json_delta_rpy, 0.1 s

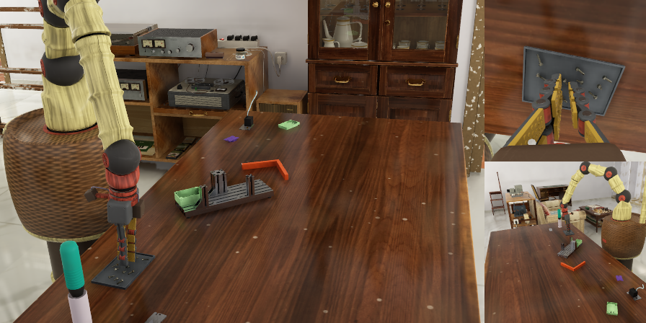R 399 -416 38, -12 4 -99, 14 -99 -5, 10. Base. Camera 1052 -1520 809, -27 88 -39, 96 27 -4

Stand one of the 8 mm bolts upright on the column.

{"arm": {"position": {"x": 0.0, "y": 0.1, "z": 1.3}, "rotation": {"roll": -0.4, "pitch": -0.1, "yaw": -7.2}}}
